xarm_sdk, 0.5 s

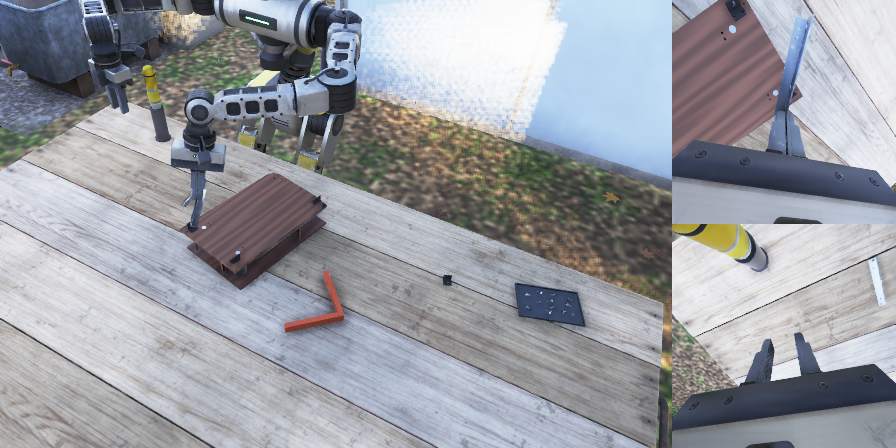R 401 -260 182, 1 0 -100, 17 98 0, 30. L 558 122 159, 23 -2 -97, 51 -85 14, 0. Base. Camera 1196 763 921, -65 -30 -70, -46 89 6
right.set_servo_cartesian([401.4, -260.3, 181.6, 179.8, 0.6, 170.0])
right.set_gripper_position(231)
left.set_servo_cartesian([558.1, 121.7, 158.6, 171.8, -10.7, 32.7])
left.set_gripper_position(1)
base.move(0.0, 0.0, 0.0)

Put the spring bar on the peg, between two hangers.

right.set_servo_cartesian([401.3, -260.2, 181.8, 179.8, 0.6, 170.0])
left.set_servo_cartesian([568.6, 155.3, 150.8, 175.9, -2.1, 62.1])
left.set_gripper_position(0)
